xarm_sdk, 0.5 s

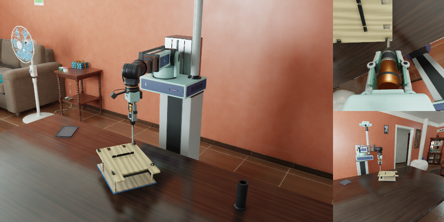R 624 203 231, 0 0 -100, -48 -87 0, 34. Base. Camera 1729 1131 792, -78 -52 -35, -56 83 3
arm.set_servo_cartesian([624.1, 202.8, 230.9, -179.9, 0.4, -29.0])
arm.set_gripper_position(302)
base.move(0.0, 0.0, 0.0)

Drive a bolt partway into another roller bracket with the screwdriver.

arm.set_servo_cartesian([677.0, 269.8, 266.2, -179.4, 4.7, -29.0])
arm.set_gripper_position(0)
